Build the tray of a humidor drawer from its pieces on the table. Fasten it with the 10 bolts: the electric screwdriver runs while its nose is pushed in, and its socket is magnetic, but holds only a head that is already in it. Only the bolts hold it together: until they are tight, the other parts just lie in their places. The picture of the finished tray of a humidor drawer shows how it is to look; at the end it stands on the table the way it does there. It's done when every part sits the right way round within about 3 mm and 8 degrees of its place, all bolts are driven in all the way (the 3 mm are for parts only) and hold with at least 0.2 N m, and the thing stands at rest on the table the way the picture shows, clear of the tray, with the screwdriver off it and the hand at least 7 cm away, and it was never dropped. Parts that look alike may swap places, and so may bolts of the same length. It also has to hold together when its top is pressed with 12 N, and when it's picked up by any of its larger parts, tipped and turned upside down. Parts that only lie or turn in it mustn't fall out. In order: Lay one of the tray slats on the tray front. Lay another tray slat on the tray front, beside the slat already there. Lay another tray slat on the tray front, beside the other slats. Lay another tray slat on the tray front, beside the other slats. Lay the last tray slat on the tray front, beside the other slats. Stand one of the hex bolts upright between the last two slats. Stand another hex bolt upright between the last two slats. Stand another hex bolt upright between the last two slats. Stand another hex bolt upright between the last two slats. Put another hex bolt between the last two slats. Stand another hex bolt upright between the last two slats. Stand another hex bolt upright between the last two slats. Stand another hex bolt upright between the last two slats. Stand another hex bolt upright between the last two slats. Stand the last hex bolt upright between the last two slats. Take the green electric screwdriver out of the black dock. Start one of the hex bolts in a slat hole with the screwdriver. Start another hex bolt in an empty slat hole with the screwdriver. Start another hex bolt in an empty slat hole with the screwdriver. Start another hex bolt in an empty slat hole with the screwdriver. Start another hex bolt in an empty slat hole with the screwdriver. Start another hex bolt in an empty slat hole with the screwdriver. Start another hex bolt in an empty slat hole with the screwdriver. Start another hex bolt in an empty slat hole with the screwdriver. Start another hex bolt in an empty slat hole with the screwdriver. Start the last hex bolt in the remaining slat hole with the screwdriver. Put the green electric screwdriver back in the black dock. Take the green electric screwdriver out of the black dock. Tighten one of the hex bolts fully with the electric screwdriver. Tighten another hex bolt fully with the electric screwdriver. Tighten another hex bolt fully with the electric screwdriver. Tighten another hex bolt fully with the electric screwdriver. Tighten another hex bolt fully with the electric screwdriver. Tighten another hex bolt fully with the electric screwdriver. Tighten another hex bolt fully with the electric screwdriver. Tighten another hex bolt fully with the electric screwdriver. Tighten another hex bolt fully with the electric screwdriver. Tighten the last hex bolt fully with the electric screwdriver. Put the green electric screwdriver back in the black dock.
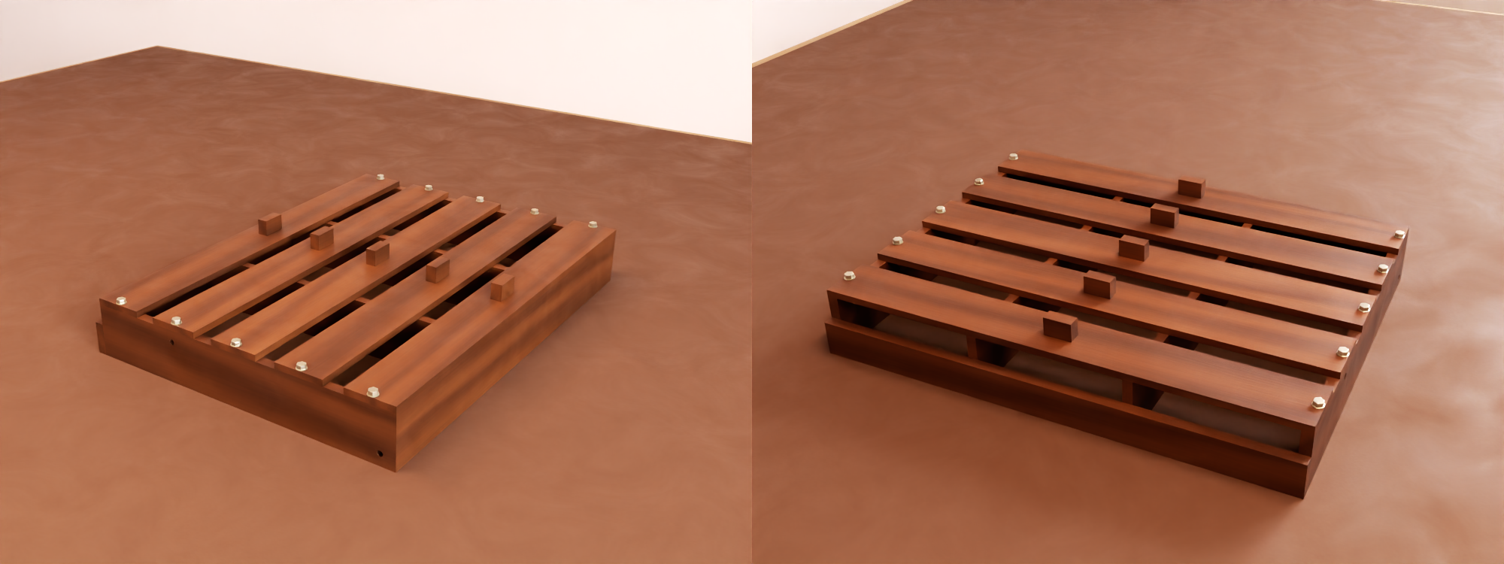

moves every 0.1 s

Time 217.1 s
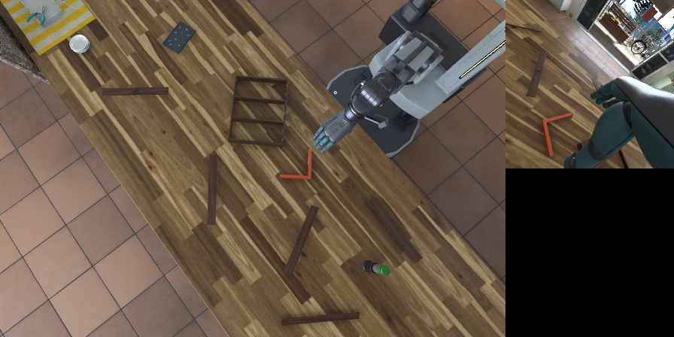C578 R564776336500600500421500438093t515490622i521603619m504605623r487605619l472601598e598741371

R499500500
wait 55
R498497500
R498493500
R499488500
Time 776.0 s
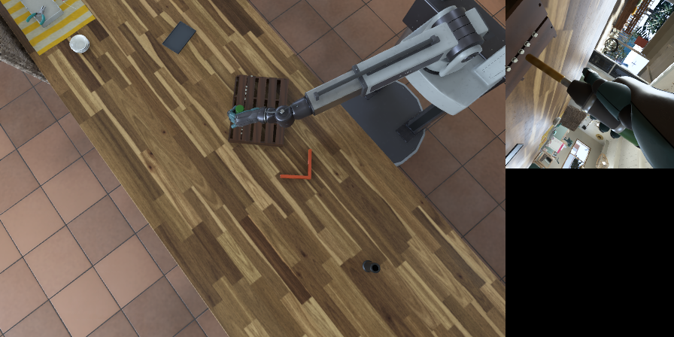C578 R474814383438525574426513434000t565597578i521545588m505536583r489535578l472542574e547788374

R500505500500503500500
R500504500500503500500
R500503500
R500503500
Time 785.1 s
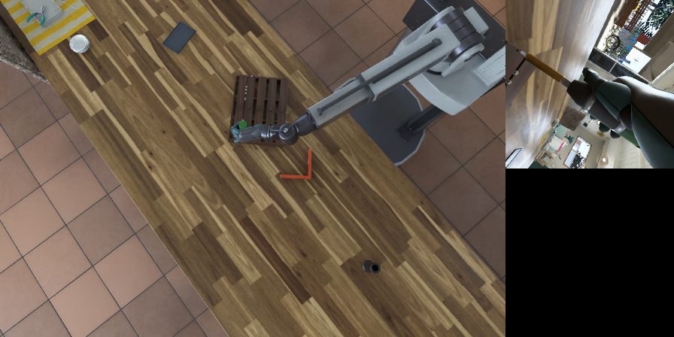C578 R477812367440525576424513436000t565597578i521545588m505536583r489535578l472542574e549787358

hold
hold
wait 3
R500500501
R501502501
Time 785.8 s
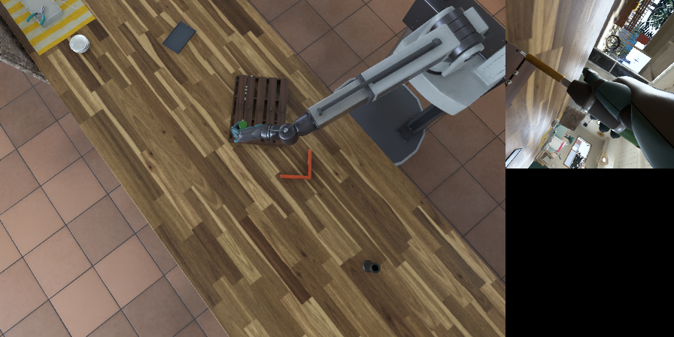C578 R477812367440525576424513436000t565597578i521545588m505536583r489535578l472542574e549787359

R501503501
R501503500
R500502500
R500501500
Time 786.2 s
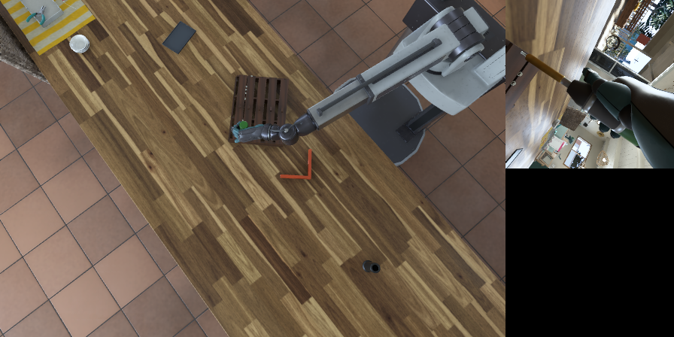C578 R478814367440525576424513436000t565597578i521545588m505536583r489535578l472542574e549789359

R499501500
hold
hold
hold
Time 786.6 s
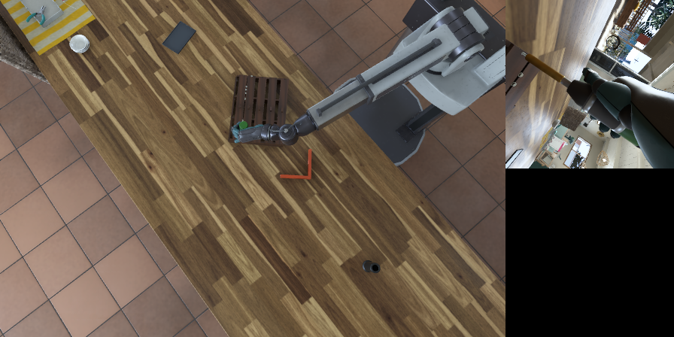C578 R477814367440525576424513436000t565597578i521545588m505536583r489535578l472542574e549789359

hold
hold
hold
hold
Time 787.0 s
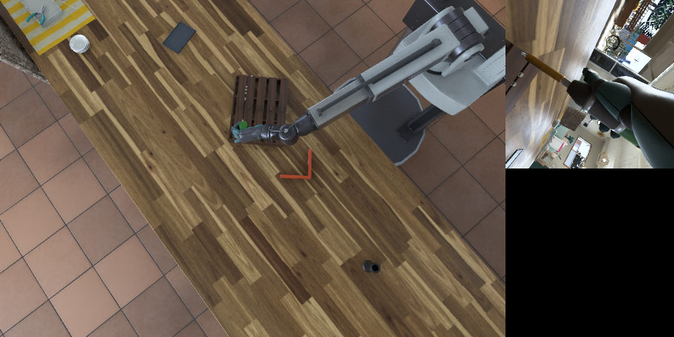C578 R477814367440525576424513436000t565597578i521545588m505536583r489535578l472542574e549789359

hold
hold
hold
R499500501
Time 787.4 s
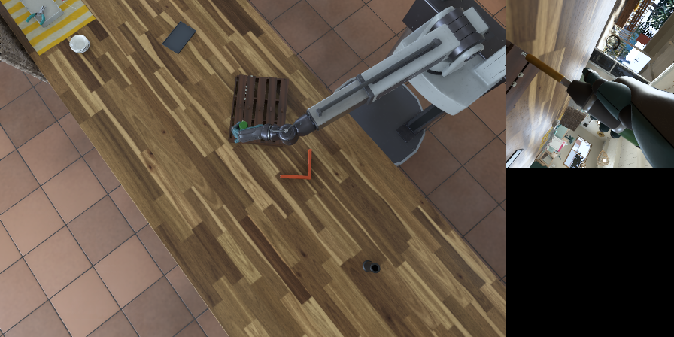C578 R477814367440525576424513436000t565597578i521545588m505536583r489535578l472542574e549789359

R497500501
R497501500
R498502500
R500502500
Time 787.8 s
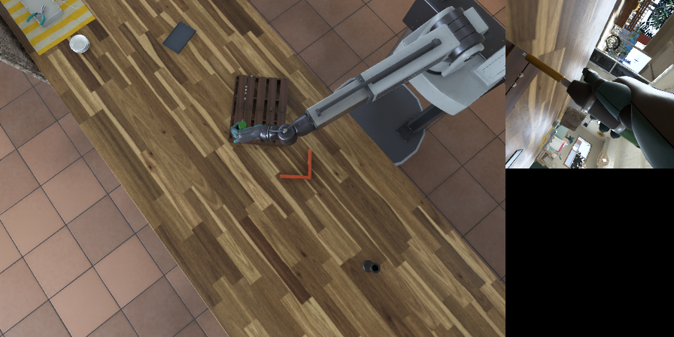C578 R477815367440525576424513436000t565596578i521545588m505536583r489535578l472542574e548789359

R500502500
hold
hold
hold
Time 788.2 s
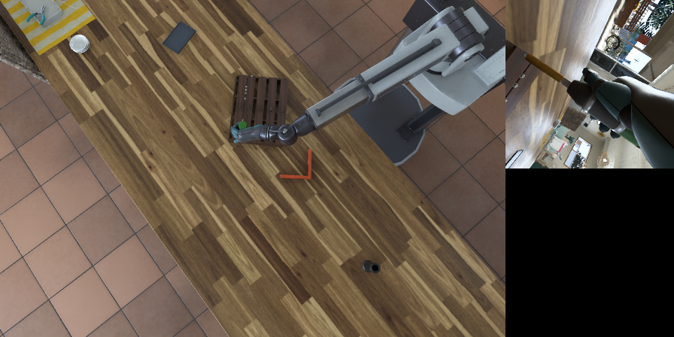C578 R477815367440525576424513436000t565597578i521545588m505536583r489535578l472542574e548790359

hold
hold
hold
hold
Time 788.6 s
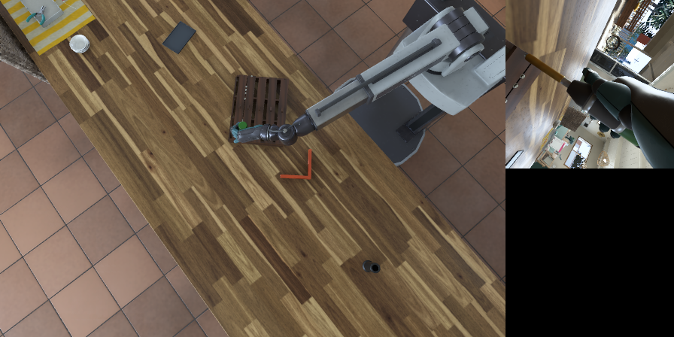C578 R477815367440525576425513436000t565597578i521545588m505536583r489535578l472542574e548790359

hold
hold
hold
hold
